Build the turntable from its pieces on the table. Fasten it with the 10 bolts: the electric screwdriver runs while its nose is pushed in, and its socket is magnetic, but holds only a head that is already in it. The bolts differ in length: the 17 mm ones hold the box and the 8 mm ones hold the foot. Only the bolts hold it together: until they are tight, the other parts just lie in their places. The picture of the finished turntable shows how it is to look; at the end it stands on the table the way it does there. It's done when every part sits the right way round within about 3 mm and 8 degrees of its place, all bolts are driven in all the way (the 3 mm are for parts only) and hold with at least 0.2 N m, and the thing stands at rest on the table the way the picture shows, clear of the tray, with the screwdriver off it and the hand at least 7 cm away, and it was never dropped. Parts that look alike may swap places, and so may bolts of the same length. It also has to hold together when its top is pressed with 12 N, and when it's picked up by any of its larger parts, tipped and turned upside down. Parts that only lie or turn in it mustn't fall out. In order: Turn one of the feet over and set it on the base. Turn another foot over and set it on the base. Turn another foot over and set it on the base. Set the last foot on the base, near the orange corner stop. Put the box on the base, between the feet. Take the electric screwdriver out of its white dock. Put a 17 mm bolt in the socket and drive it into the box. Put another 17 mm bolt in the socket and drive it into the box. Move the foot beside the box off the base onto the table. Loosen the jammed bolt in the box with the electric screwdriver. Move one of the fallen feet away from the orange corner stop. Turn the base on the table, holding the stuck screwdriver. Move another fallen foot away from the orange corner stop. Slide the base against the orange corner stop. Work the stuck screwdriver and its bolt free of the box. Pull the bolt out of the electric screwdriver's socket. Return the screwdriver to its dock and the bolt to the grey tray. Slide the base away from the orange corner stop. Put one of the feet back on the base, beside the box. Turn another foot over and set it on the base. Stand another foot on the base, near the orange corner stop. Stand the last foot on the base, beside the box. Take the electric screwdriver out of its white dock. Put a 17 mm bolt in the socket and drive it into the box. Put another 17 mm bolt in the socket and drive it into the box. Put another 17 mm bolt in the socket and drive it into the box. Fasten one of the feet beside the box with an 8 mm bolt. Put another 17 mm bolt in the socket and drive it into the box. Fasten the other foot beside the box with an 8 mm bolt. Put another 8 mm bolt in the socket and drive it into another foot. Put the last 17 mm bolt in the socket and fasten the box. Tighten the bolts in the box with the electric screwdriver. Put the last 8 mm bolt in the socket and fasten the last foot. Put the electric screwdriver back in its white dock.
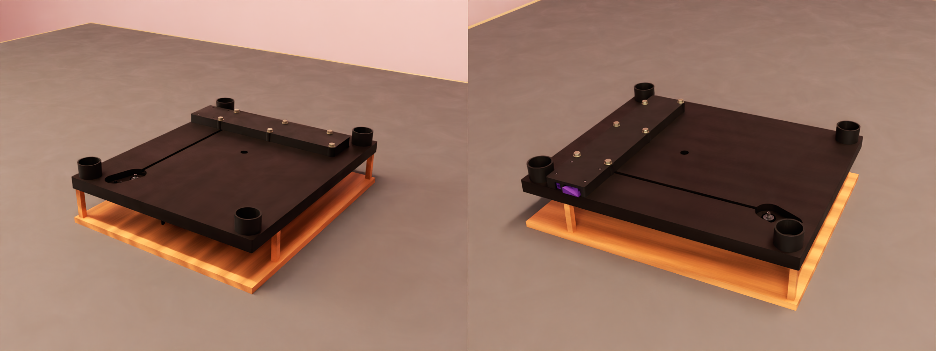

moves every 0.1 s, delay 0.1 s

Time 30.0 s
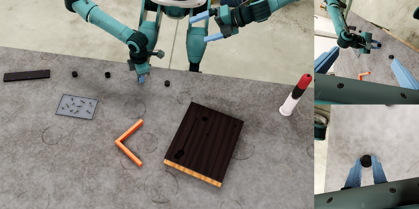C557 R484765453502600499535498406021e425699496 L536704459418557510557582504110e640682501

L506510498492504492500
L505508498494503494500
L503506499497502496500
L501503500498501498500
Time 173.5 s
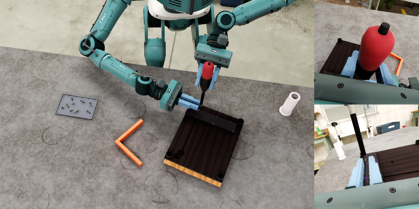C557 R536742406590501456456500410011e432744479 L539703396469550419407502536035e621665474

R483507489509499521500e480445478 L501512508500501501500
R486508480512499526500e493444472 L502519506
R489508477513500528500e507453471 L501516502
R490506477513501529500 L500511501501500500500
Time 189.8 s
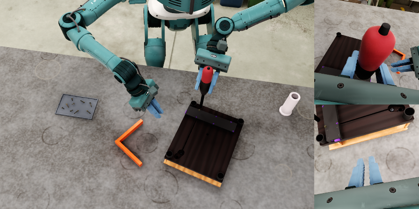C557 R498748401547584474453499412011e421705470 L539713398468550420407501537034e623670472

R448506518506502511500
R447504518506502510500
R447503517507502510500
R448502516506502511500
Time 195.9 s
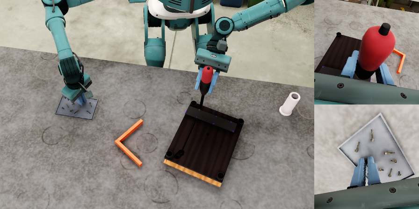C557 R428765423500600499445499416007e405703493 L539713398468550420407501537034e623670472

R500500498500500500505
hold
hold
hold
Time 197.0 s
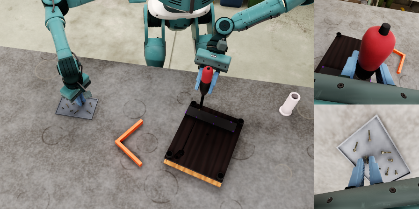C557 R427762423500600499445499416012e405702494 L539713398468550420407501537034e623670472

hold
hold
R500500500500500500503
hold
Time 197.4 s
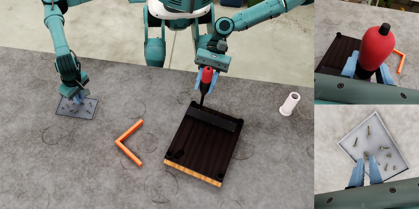C557 R426762424500600498445498416013e405702495 L539713398468550420407501537034e623670472

R500500501500500500497
hold
hold
hold
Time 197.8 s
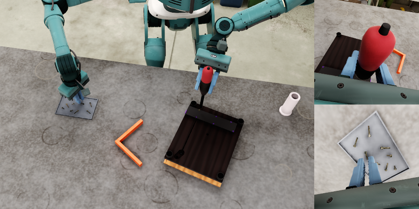C557 R426762424500600498445498416009e405702495 L539713398468550420407501537034e623670472

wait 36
R500502500
R499505499
R499506499
R500506500
R500506500
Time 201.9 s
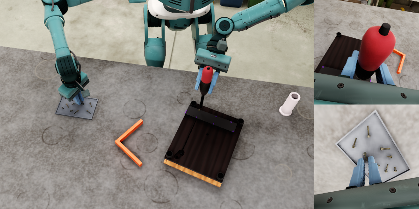C557 R426764424500600499445499416009e405703494 L539713398468550420407501537034e623670472

R500506500
R500505500
R500503500
hold
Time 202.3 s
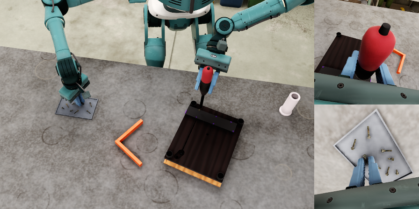C557 R426766424500600498445498416009e405703494 L539713398468550420407501537034e623670472

R500502500500500500491
hold
hold
hold
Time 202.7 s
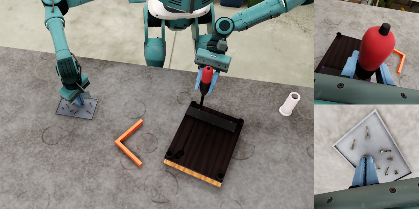C557 R426766423499600498445498416002e405703494 L539713398468550420407501537034e623670472

hold
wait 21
R500498501
R500487501
R506477499499500498500
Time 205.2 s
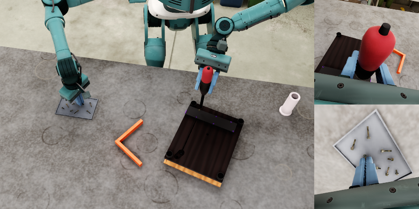C557 R426765424500600499445499416002e405703495 L539713398468550420407501537034e623670472

R519475495497499494500
R532479490496497490500
R545486486495496485500
R553491484493496482500
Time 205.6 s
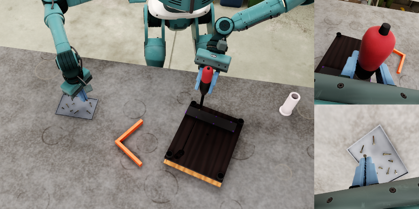C557 R436755421511599494448500415002e406702492 L539713398468550420407501537034e623670472

R554493483493496482500
R555492483493495482500e507502487
R555491482493496481500
R555490482492496481500
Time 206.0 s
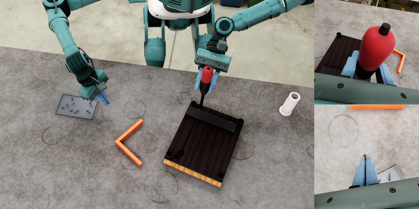C557 R460752413538592486454505411002e409703487 L539713398468550420407501537034e623669472

R555490483492496481500
R555489484493495482500 L501495498
R554489483493496482500 L501484493
R553489483492496481500e515512482 L501471486500499500500
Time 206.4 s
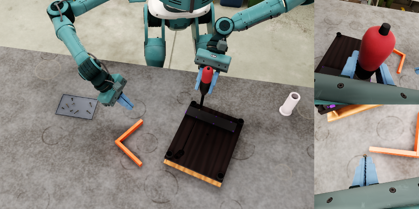C557 R484747406562576480462507408002e414708479 L540712397468550420407501537034e623668472

R552490484492496481500 L501460479500498500500
R552489484493496482500 L502456473500498500500
R553489485493496482500 L504460468500498500500e484487500
R551489485492496482500 L505473469500498500500
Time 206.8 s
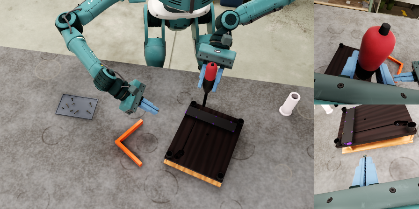C557 R504743399580556478469507405002e421714473 L540697388470551419406501535034e619663473

R551488484492496482500 L503491476499498500500
R550487483493496482500 L501506485
R550487483493496482500 L501509493
R544489486494497484500 L500508499
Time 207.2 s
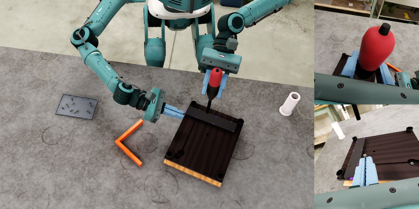C557 R529738391594526479478503403002e440727462 L541693377472551418406501533034e614664471

R533491490495498488500 L499507502
R521494494497498493500 L499505502
R509497498499499497500 L500502501
hold
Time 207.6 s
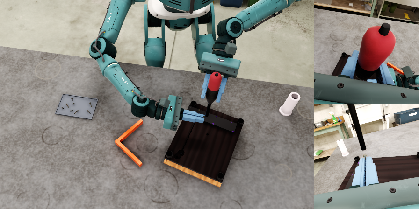C557 R542734387598510482481500402002e451732459 L541696378472550418406501533034e614665470

hold
R500500500
hold
hold
hold
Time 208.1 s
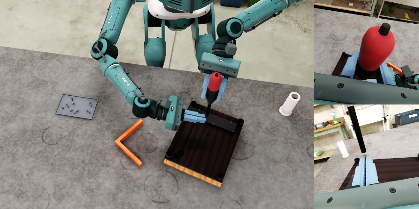C557 R542734387598510481481500402002e451732459 L541696378472550418406501533034e614665470

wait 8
L499501501
L497503501
L497503501
hold
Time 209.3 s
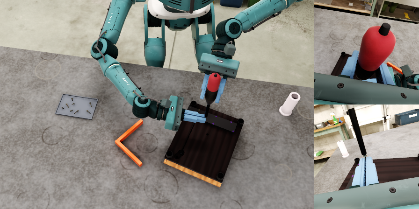C557 R542734387598510481481500402002e451732459 L540697378472550418406501533034e614665470

L500500500
L500501500
L500502500
L500503501
hold
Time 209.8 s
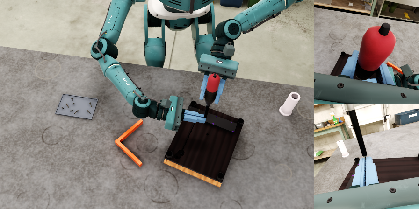C557 R542735387598510481481500402002e451732459 L540697378472550418406501533034e614666470

hold
hold
L500501500
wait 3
L500503500
L500505500
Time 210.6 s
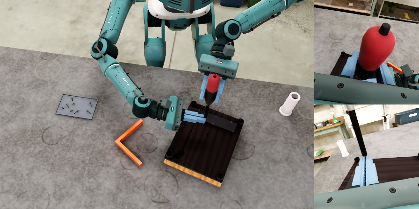C557 R542735387598510481481500402002e451732459 L540698378472550418406501533034e614666470

L500507500
L500508500
L500508500
R500496500499500498500 L500507500
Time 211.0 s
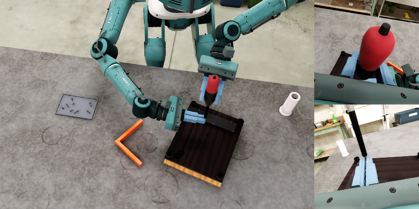C557 R542735387598511481481500402002e451732459 L540699378472550418406501533034e614666469

R501495500499500496500
R502496500498500491500
R501497500498500490500 L499503500
R500497501499499493500 L499500500501500501500
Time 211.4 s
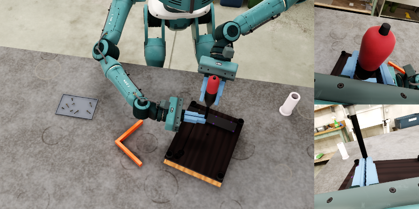C557 R542735386598502481481500402002e453735461 L540700378472550418406502533034e614666469

L499498501e498496501
R501498500500500499500
hold
R500500500
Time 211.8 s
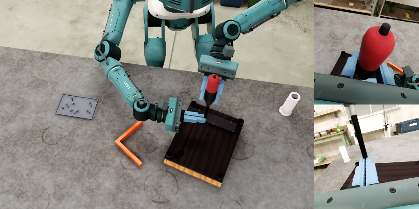C557 R542734386598499481481500402002e453736461 L540699378473550418405501532034e614665470

hold
hold
hold
L500502500
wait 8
R501499500500500500514
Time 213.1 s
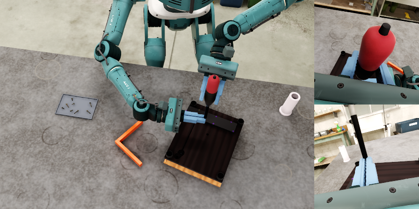C557 R542735387598500481481500402002e453736461 L540699378472550418405501532034e614665470

R501499500500500500509
hold
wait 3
R496499501 L500496500
R486499502 L500486500
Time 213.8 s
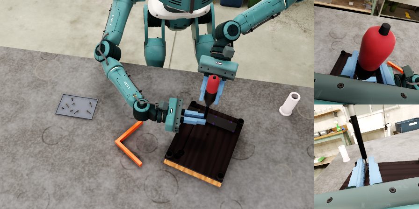C557 R542735387598500481481500402011e453736461 L540699378472551418405501533034e614665470

R480503501501501504500 L507481500499499500500
R488510500505504515500 L521490499499496500500
R500513498507506525500 L537506497500493500500
R507514495508507528500 L547517495500492501500e524506508
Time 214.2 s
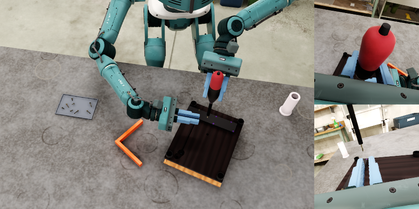C557 R537736387597510479479501402011e447733461 L544695378475551418405501530034e616664471

R509515494509507529500e503449481 L548521496500492501500
R510514495509507530500 L545521497500492500500
R509512496508507529500 L535520498500493500500
R508513496508508529500 L519520499
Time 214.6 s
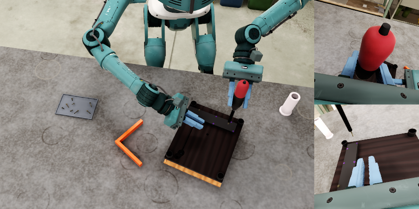C557 R541742385578557474467501406011e451707452 L567704376486550415401500517034e628669475

R508513495508508526500 L507517500
R509514495506506519500 L501511501500499500500
R510515496503503512500 L499506500
R510514497 L498505500
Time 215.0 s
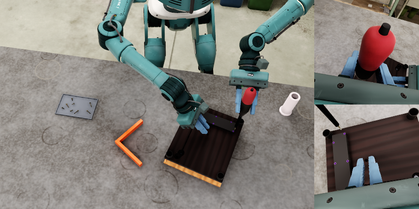C557 R545747383553581474458498409011e463699448 L570711375488550414401500514034e629672475

R508512497 L500505501
R503510498500500500500 L500505501
R501507500 L500503500
R500505500
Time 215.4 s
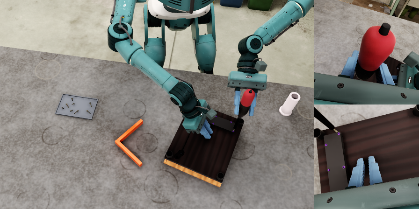C557 R548753381549584475458497409011e470700447 L570714375488550414401500514034e629674474

R500507500 L500500501
hold
hold
L500500499
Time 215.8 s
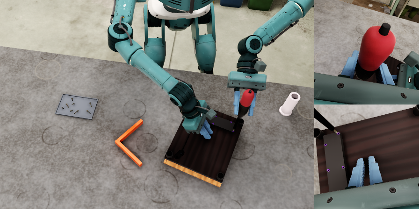C557 R548753381549583474458497409011e470701447 L570714376488550414401500514034e629674474

Le499496501
hold
hold
hold
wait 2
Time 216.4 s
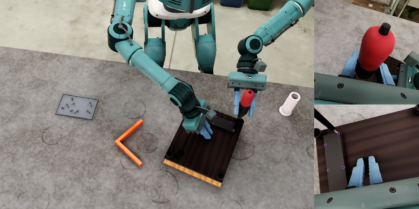C557 R548753381549583474458497409011e470701447 L570714376488550414401500514034e629673474

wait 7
L501502500
L501504500
L500504500
L500503499
L500502499
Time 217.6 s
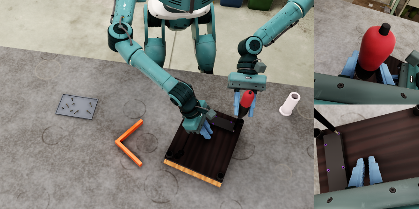C557 R548753381549583474458497409011e470701447 L570715376488550414401500514034e629674474

L500503500
L500505500
hold
hold
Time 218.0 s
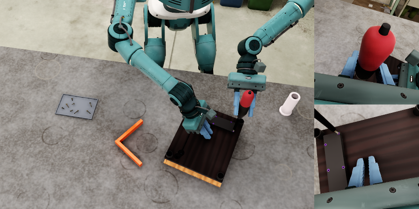C557 R548753381549583474458497409011e470701447 L570715376488550414401500514034e630674474

hold
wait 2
R500507500501500501500
hold
hold
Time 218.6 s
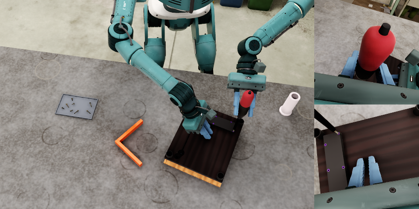C557 R548753381549583475458497409011e470701447 L570715376488550414401500514034e630674474

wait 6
L500503499
L500500499
L500498499
L499499499
hold
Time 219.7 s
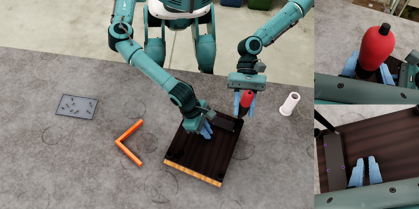C557 R548753381549583475458497409011e470701447 L570715376488550414401500514034e629674474

hold
hold
L500501499
L500503499
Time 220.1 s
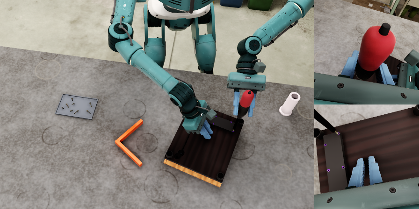C557 R548753381549583475458497409011e470701447 L570715376488550414401500514034e629674474

L500503500
hold
L500502500
L500502500501500501500
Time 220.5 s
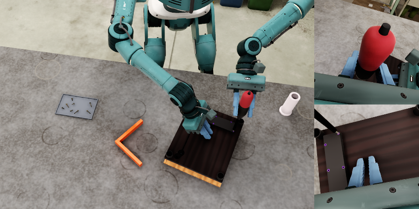C557 R548753381549583475458497409011e470701447 L570716376488550414401500514034e629674473

hold
hold
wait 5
L500502499
L500504498
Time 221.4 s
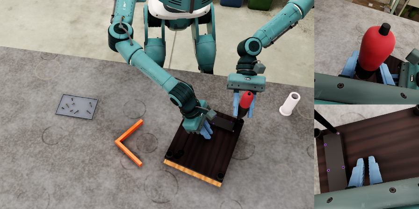C557 R548753381549583475458497409011e470701447 L570716376488550414401500514034e629675473

L500504498
hold
L500500499
L500501499
